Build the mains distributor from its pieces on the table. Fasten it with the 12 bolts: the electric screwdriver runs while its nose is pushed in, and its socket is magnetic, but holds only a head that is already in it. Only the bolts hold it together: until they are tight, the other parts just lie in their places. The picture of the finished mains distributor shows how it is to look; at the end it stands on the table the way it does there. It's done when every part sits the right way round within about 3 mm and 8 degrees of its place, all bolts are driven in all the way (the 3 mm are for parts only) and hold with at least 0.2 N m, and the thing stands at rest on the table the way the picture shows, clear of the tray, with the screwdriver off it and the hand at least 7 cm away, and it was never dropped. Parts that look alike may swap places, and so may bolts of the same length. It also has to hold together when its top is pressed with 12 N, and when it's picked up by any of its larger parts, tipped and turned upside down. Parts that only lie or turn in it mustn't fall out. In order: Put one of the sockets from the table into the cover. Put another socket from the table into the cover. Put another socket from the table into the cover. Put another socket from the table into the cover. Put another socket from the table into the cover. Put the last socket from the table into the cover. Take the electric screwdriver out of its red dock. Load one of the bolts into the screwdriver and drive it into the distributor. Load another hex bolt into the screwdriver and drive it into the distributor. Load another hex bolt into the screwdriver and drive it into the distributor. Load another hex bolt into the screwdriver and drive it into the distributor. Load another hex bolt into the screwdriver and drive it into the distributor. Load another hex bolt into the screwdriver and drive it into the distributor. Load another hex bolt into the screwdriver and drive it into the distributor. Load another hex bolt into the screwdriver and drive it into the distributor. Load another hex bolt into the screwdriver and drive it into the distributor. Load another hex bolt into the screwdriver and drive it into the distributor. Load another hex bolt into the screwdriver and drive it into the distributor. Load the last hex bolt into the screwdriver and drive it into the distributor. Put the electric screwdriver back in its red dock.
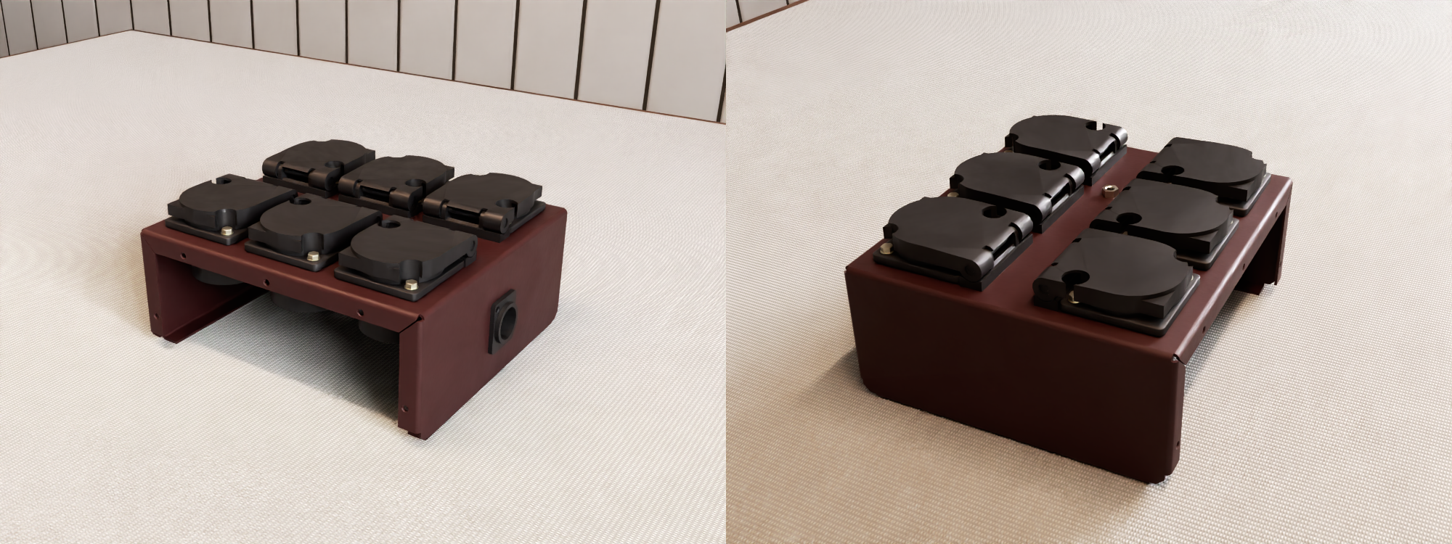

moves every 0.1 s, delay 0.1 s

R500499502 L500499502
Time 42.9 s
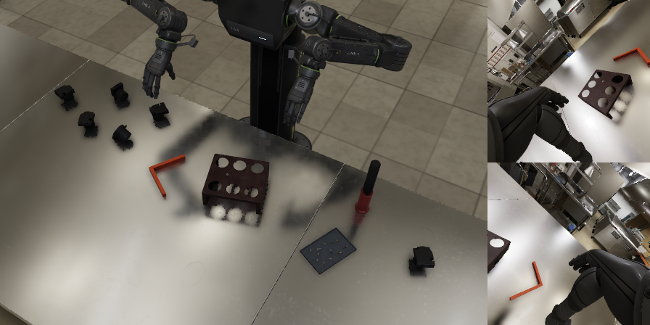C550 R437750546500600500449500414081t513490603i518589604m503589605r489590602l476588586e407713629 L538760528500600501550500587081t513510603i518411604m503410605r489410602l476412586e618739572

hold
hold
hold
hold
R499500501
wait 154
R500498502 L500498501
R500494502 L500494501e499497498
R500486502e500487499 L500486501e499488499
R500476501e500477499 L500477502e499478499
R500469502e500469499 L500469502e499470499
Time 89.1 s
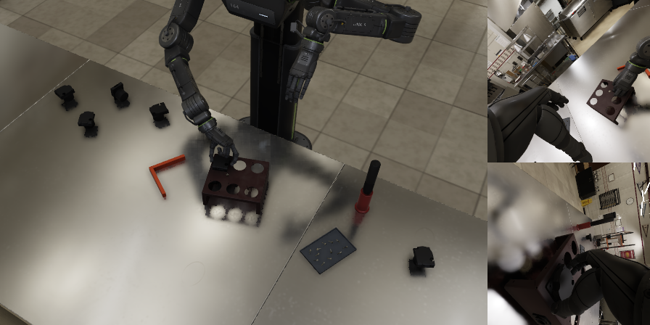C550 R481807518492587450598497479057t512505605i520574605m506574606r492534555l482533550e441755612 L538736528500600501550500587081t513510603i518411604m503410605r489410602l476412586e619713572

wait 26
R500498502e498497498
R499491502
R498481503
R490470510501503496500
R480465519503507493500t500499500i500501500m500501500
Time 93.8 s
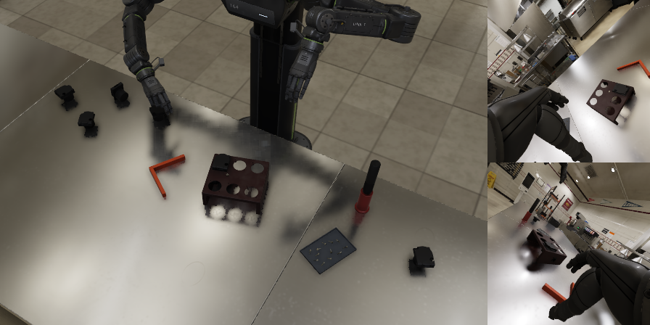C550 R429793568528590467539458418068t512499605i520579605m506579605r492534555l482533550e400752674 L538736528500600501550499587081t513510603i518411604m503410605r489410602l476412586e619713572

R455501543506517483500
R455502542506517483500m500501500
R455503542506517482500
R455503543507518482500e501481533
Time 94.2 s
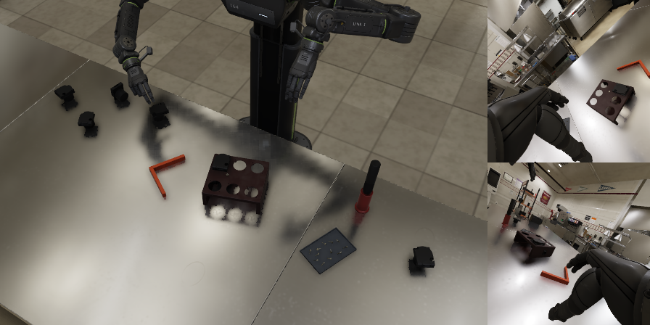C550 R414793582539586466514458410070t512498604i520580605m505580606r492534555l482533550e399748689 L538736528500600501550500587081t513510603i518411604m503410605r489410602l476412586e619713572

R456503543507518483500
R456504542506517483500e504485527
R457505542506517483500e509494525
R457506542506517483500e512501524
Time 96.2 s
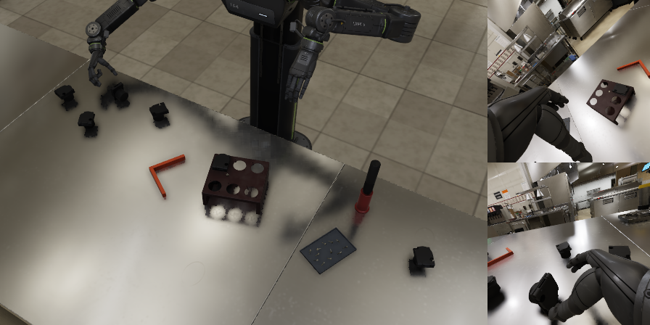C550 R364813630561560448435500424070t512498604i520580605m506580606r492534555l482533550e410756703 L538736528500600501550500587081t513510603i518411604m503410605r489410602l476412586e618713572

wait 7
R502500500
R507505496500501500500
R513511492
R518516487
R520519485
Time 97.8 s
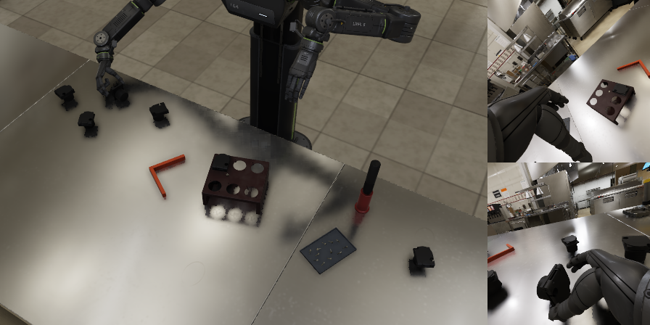C550 R372820624561560448434501424070t512498604i520580605m506580606r492534555l482533550e413761701 L538736528500600501550499587081t513510603i518411604m503410605r489410602l476412586e618713572

hold
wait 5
Rt500503500i500497500m500498500
Ri500498501m500499500
Rt501508501i500496501m500496500r500500499l500500499
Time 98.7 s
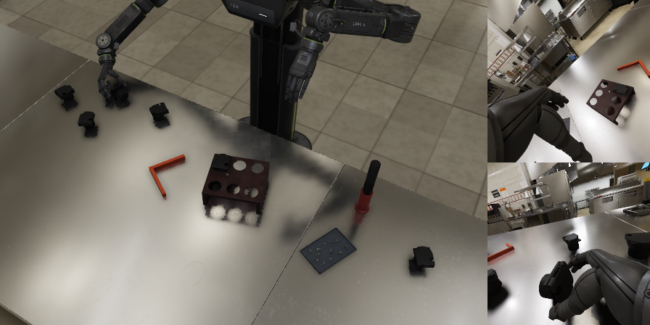C550 R373821623560560447434501425067t512500605i520579605m506580605r492534555l482533550e414761701 L538736528500600501550500587081t513510603i518411604m503410605r489410602l476412586e618713572

Rt501513500i500493500m500493499r500500497l500500498
Rt501515500i499492500m500492499l501500498
Rt500512499i499494499m500493499r500500498l501500498
Rt499490499i500505499m500504500r500500502l500500501
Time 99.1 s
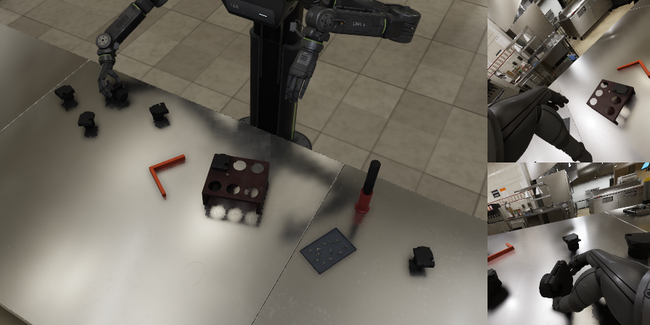C550 R373821623560560447434501425048t513512605i520572606m505572605r492534553l483533548e414761701 L538736528500600501550500587081t513510603i518411604m503410605r489410602l476412586e618713572

Rt499487499i501506499r500500502
Rt500487499i501506500m500505501
Rt500496500i500502501r500500501l500500501
Rt500505500i500495500m500497500r500500501
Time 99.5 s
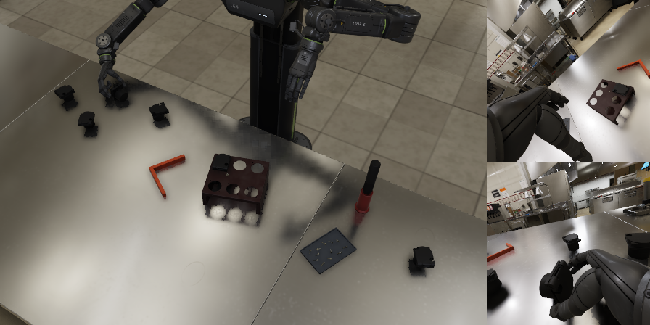C550 R373821623560560447434501425065t512500604i520578605m506577605r492534554l482533549e414761701 L538736528500600501550500587081t513510603i518411604m503410605r489410602l476412586e618713572

Ri500495500m500495500
Rt500506500m500495500
Rt500506500i500495500m500495500
Rt500506500i500495500m500495500
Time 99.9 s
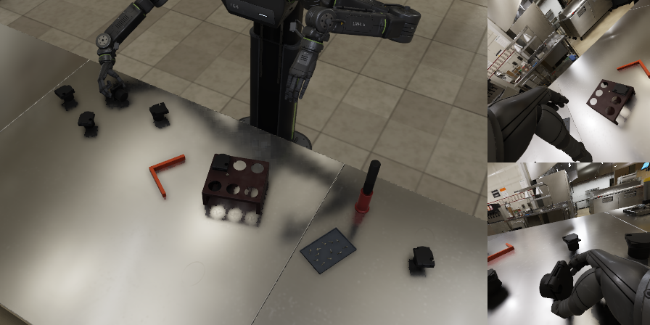C550 R373821623560560447434501425054t512506604i520573605m505572605r492534555l482533550e414761701 L538736528500600501550500587081t513510603i518411604m503410605r489410602l476412586e618713572

Rt500505500i500495500m500495500
Rt500501500i500498500m500498500
R501499500t500506500i500498500m500498499
Rt501512499i499495500m500495499r500500498l500500498
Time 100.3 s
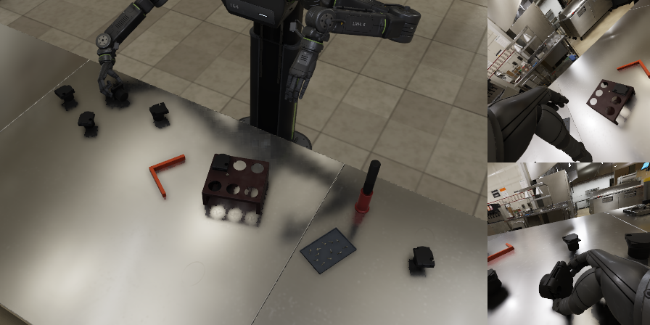C550 R373821623560560447434501425048t512509604i520569605m505569605r492534555l482533550e414761701 L538736528500600501550500587081t513510603i518411604m503410605r489410602l476412586e618713572

Rt501517498i499493499m500493498
Rt501515498r500500497l501500498
Rt501516498i500491499m500492499l501501498
Rr500500498
Rr500500498l500500498
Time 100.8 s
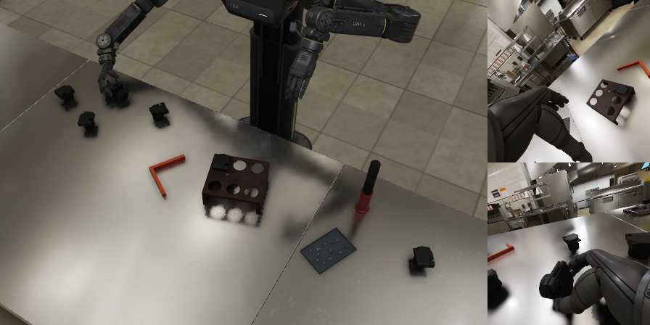C550 R373821623561560447434501425045t512511604i520568605m506569605r492534552l483533547e414761701 L538736528500600501550500587081t513510603i518411604m503410605r489410602l476412586e618713572

Rm499492499r500500498l500500498
Rr500500498
Rr500500498l500500498
Rr500501498l500501498
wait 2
Rr499501499l500501499
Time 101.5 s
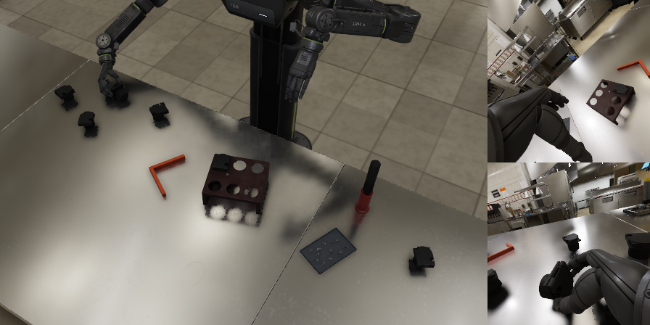C550 R373821623560560447434501425045t512511604i520568605m505568605r491535548l482535543e414761701 L538736528500600501550500587081t513510603i518411604m503410605r489410602l476412586e618713572

hold
hold
Rr500501499
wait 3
Rt502516498i499492500
hold
hold
Ri499492499
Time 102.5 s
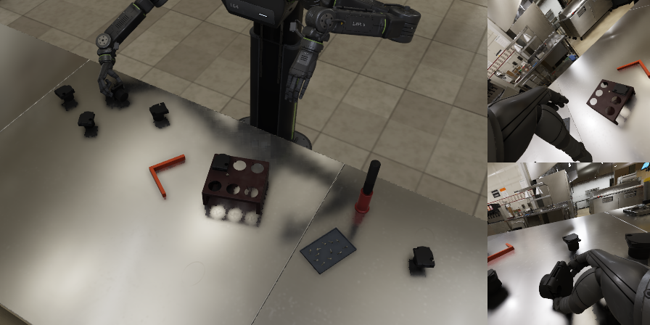C550 R373821623560560447434501425045t513511604i520568606m505568605r491536547l482535542e414761701 L538736528500600501550500587081t513510603i518411604m503410605r489410602l476412586e618713572

R500497501
R500489500e496492506
R501478498499499502500t501516498
R505468493498496505500
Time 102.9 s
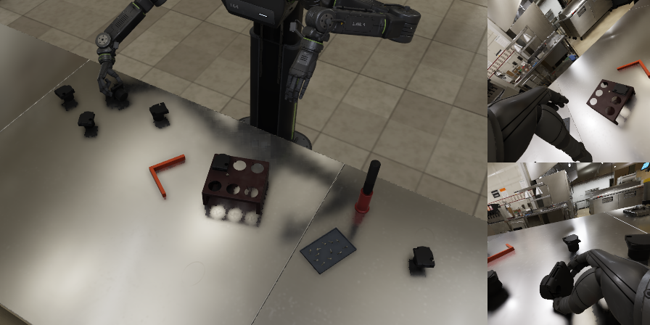C550 R373820622560560447434501425045t513511604i520568605m505568605r491536547l482535542e413761702 L538736528500600501550499587081t513510603i518411604m503410605r489410602l476412586e618713572

R509464487497492509500
R514470480495488513500
R517479475494486516500
R519487472494485517500e497504491
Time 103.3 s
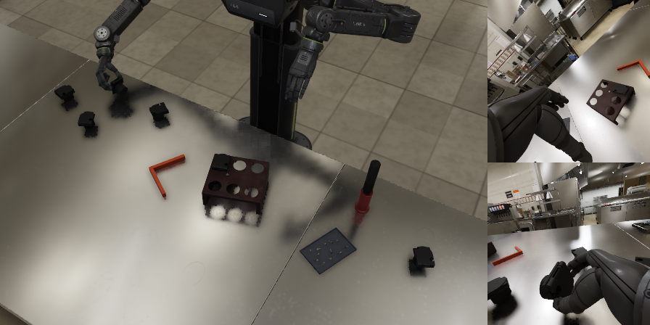C550 R375810618558565451442491419045t513511604i520568605m505568605r491536547l482535542e411756706 L538736528500600501550500587081t513510603i518411604m503410605r489410602l476412586e618713572

R520490471494484518500
R520490470493484518500t500516497
R521490470493484518500
R521490471493485518500
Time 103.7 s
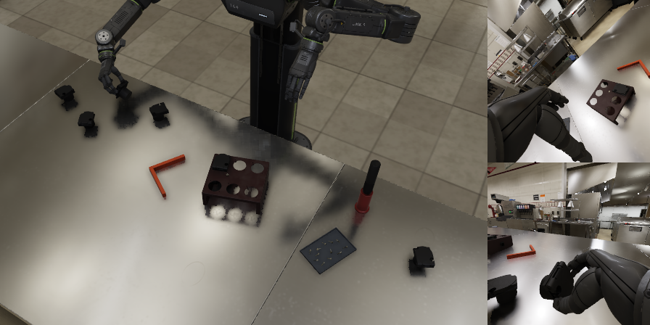C550 R382807608552573456461475412045t512511604i520568605m505568605r491536547l482535542e411757703 L538736528500600501550499587081t513510603i518411604m503410605r489410602l476412586e618713572

R521491471494485518500t501516498m501493499
R520491471494485518500
R519491470494484518500e496504479
R519491470493484518500
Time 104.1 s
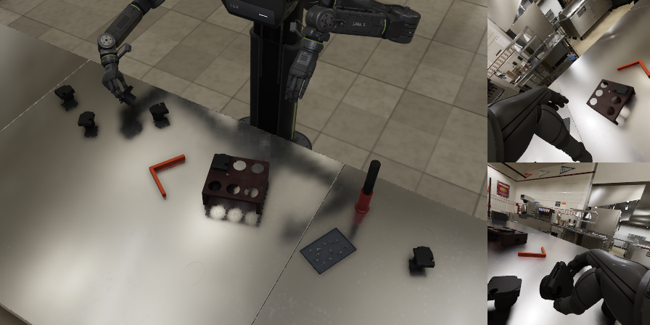C550 R388804598544580459484463409045t512511604i520568605m506568605r491536547l482535542e410760697 L538736528500600501550500587081t513510603i518411604m503410605r489410602l476412586e618713572

R519491470493484518500t502516498
R520491471494485518500
R521491471494485518500
R521491471494485518500m499493498
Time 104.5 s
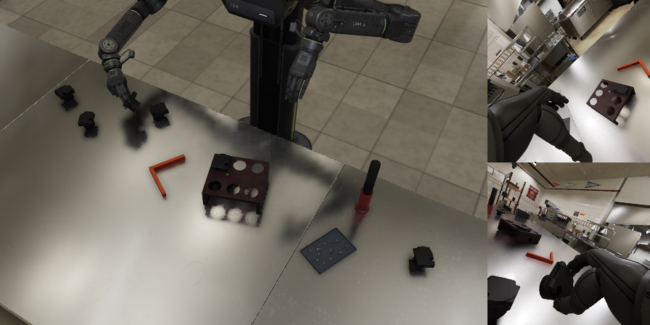C550 R394802588534585460509455411045t512511604i520568605m506568605r491536547l482535542e409762690 L538736528500600501550499587081t513510603i518411604m503410605r489410602l476412586e619713572

R521491471493484518500
R520491471493484518500
R520492471494484518500
R520492472494485518500m500493499
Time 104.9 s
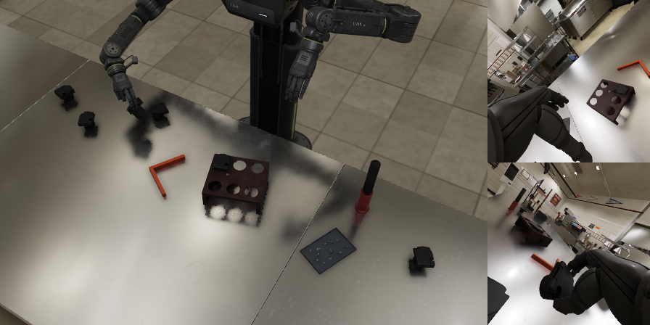C550 R401799578523588459534453418045t512511604i520568605m505568605r491536547l482535542e409764682 L538736528500600501550500587081t513510603i518411604m503410605r489410602l476412586e619713572

R520492472494485518500
R520492472494485518500
R520491471493484519500
R519491471493484519500
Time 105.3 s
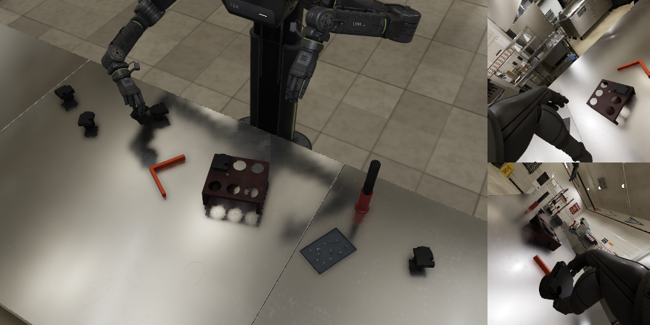C550 R407797568511589457557458430045t512511604i520568605m506568605r491536547l482535542e409765673 L538736528500600501550500587081t513510603i518411604m503410605r489410602l476412586e619713572

R519491472494484518500
R520492473494485518500e499496470
R520492473494485518500
R520492473493484518500
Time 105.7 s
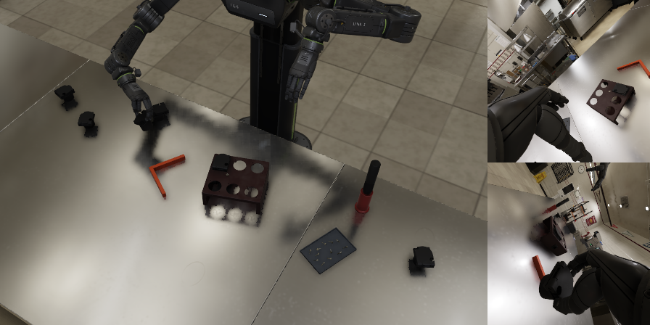C550 R413795557501587451577468445045t512511604i520568605m506568605r491536547l482535542e409764663 L538736528500600501550499587081t513510603i518411604m503410605r489410602l476412586e619713572

R519492472493484518500
R519492471494484518500
R520491472494485518500t502516498
R519492474494486517500
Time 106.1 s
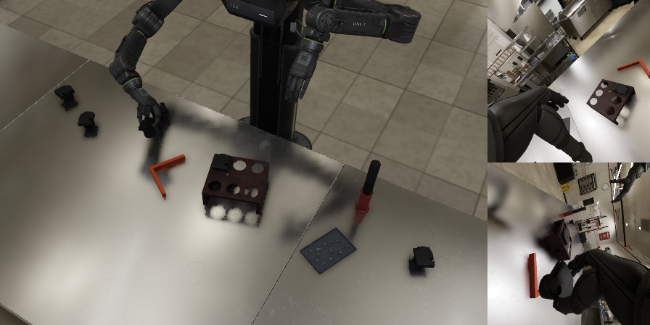C550 R419792547493583444591483462045t512511604i520568605m506568605r491536547l482535542e410763653 L538736528500600501550500587081t513510603i518411604m503410605r489410602l476412586e619713572

R517493477495487515500
R513495482496490512500t501516498
R509496488497493509500
R505497494498496505500
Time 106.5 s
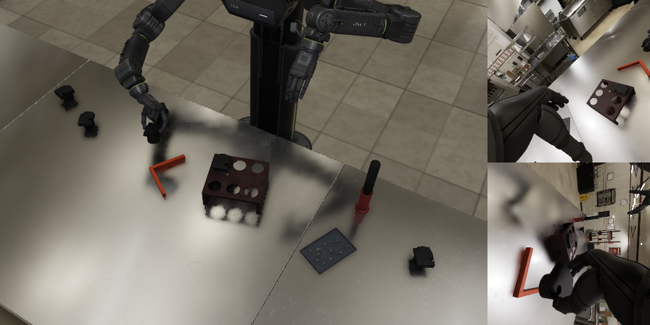C550 R424790539487578439597497476045t513511604i520568605m506568605r491536547l482535542e412760644 L538736528500600501550500587081t513510603i518411604m503410605r489410602l476412586e619713572

hold
Rt500516498
hold
hold
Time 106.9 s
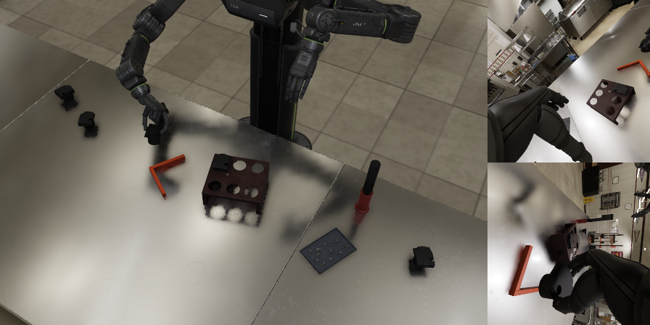C550 R425790538487577437598500479045t513511604i520568605m506568605r491536547l482535542e413760642 L538736528500600501550500587081t513510603i518411604m503410605r489410602l476412586e619713572

hold
hold
B500502500
B500507500
B500516500
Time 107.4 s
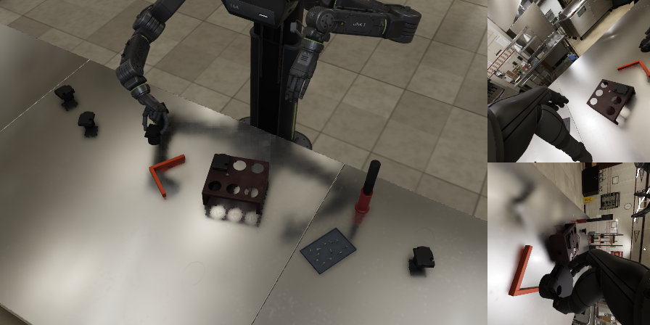C550 R425790538487577437598500479045t513511604i520568605m506568605r491536547l482535542e413760642 L538736528500600501550500587081t513510603i518411604m503410605r489410602l476412586e619713572

B500526500
B500536500
B500544500
B500551500
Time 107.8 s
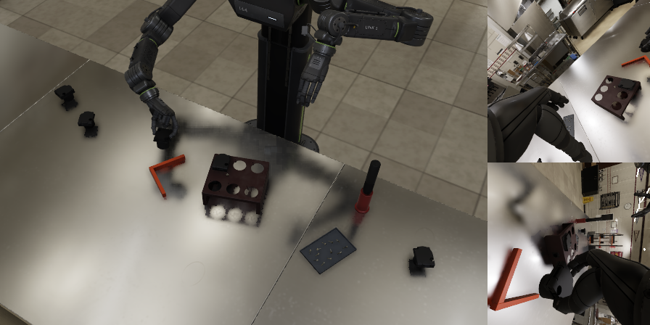C550 R435790532487577437598499479045t513511604i520568605m506568605r491536547l482535542e421760637 L548736522500600501550500587081t513510603i518411604m503410605r489410602l476412586e627713568

B500556500
B500561500
B500564500
B500566500
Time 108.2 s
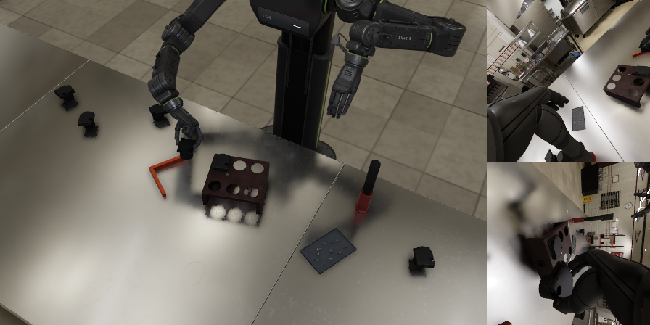C550 R456790520487577437598500479045t513511604i520568605m506568605r491536547l482535542e441760625 L569736510500600501550500587081t513510603i518411604m503410605r489410602l476412586e647713556

B500566500
B500565500
B500562500
B500558501
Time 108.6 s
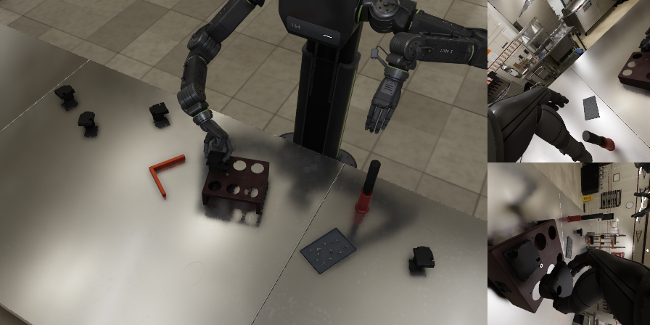C550 R480790506487577437598500479045t513511604i520568605m506568605r491536547l482535542e465760611 L593736496500600501550500587081t513510603i518411604m503410605r489410602l476412586e671713542

B500553501
B500546500
B500539500
B500530500
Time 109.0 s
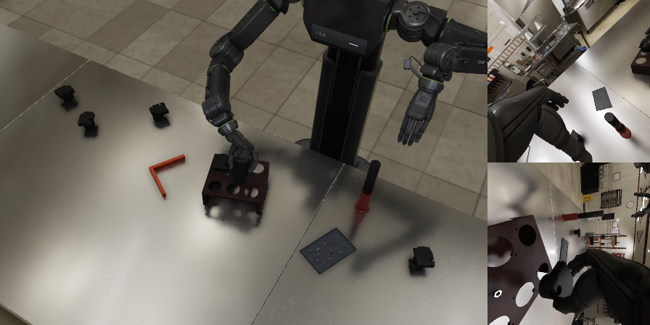C550 R499790495487577438598500479045t513511604i520568605m506568605r491536547l482535542e484760600 L612736485500600501550499587081t513510603i518411604m503410605r489410602l476412586e690713531

B500521500
B500511500
hold
hold
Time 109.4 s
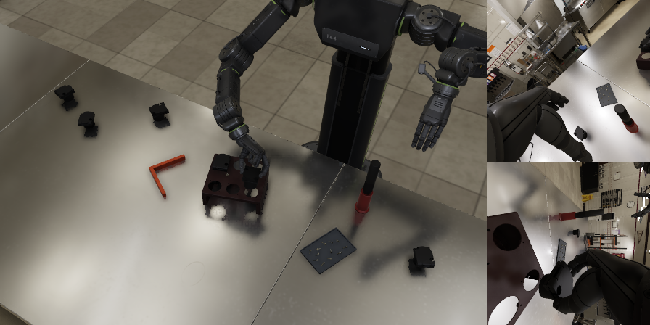C550 R505790491487577437598500479045t513511604i520568605m506568605r491536547l482535542e492760595 L619736481500600501550499587081t513510603i518411604m503410605r489410602l476412586e698713526

hold
hold
hold
hold
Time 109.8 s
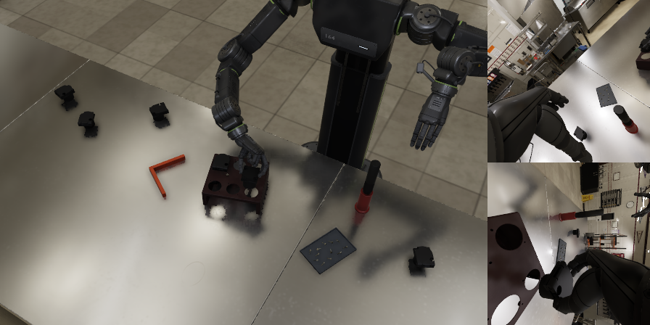C550 R505790492487577437598500479045t513511604i520568605m506568605r491536547l482535542e492760595 L618736482500600501550500587081t513510603i518411604m503410605r489410602l476412586e699713526

hold
hold
hold
hold
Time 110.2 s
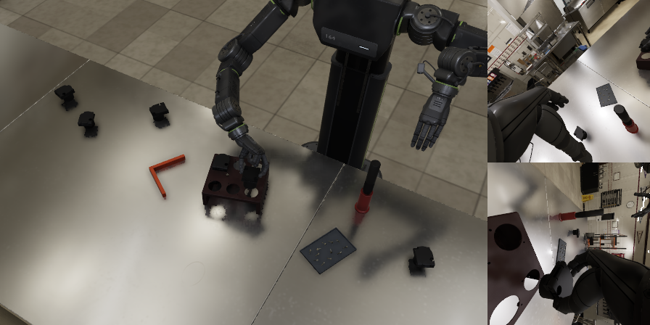C550 R505790492487577437598500479045t513511604i520568605m506568605r491536547l482535542e492760595 L618736482500600501550499587081t513510603i518411604m503410605r489410602l476412586e699713526

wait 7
R502504501
R504512500
R505518499
R503519500
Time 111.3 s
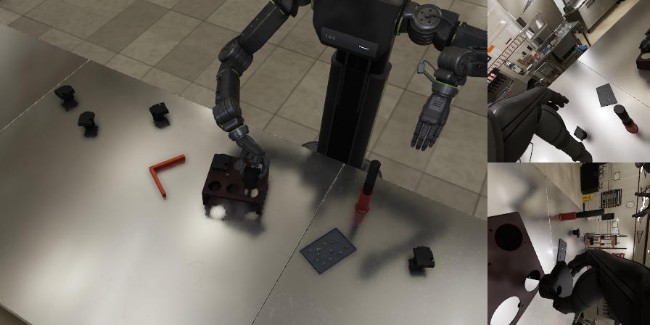C550 R505791492487577437598500479045t513511604i520568605m506568605r491536547l482535542e493760595 L618736482500600501550500587081t513510603i518411604m503410605r489410602l476412586e699713526

R502515501
hold
hold
R499500501
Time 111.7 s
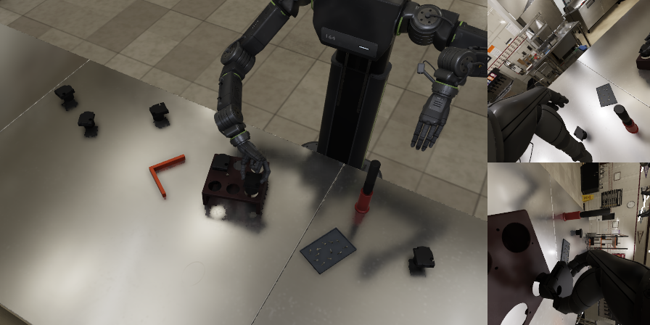C550 R506797491487577437598500479045t513511604i520568605m506568605r491536547l482535542e495762595 L618736482500600501550499587081t513510603i518411604m503410605r489410602l476412586e699713526

Rt500516498m499493499
hold
hold
hold
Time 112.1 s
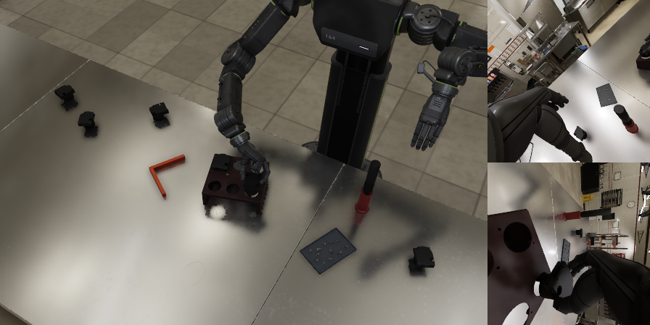C550 R506797491487577437598500479045t512511604i520568605m505569605r491536547l482535542e495762595 L618736482500600501550500587081t513510603i518411604m503410605r489410602l476412586e699713526

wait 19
Rt501516498
hold
hold
hold
hold
hold
R500501502500501499500
R499504502500501498500
R498506502
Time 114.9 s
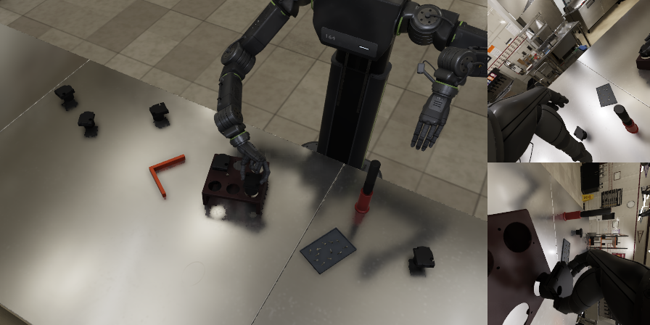C550 R506797491487577438598499479045t512511604i520568605m505569605r491536547l482535542e495762595 L618736482500600501550500587081t513510603i518411604m503410605r489410602l476412586e699713526

R499505502500501498500
R499504502m500493499
R500502502
R501501503
